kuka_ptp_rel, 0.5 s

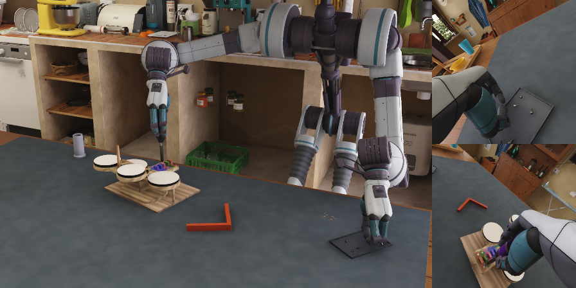R joints 42 74 -9 119 72 -65 12, 633 -410 957, 0 2 -100, 94 35 1, 25, tips 23 35 153, 33 78 154, 10 82 154. L joints 46 13 0 107 -4 -90 28, 753 330 789, 4 -2 -100, -88 -47 -3, 0, tips 24 -45 133, 27 -72 135, 8 -54 93. Torso joints 421. Base. Camera 2017 472 1547, -84 -41 -37, -44 90 0

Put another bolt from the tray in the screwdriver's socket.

R: PTP_REL {A1 0.69, A2 -0.37, A3 -0.36, A4 -0.37, A5 -0.03, A6 -0.37, A7 -0.27}
R: GRIP(9.5)
